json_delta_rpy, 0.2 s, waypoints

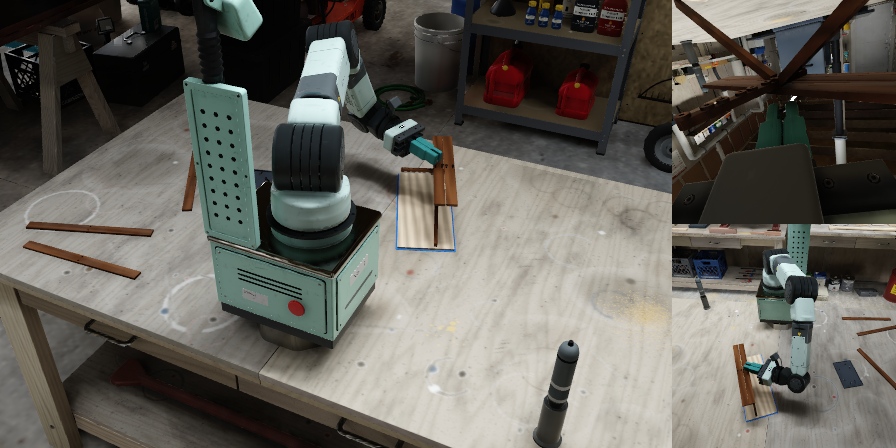R 479 -98 149, -31 -94 -15, 95 -32 0, 6. Camera -927 -554 1003, 72 37 -58, 45 -89 -1

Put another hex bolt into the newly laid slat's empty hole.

{"arm": {"position": {"x": -0.1, "y": -0.1, "z": -1.4}, "grip": 0.00}}
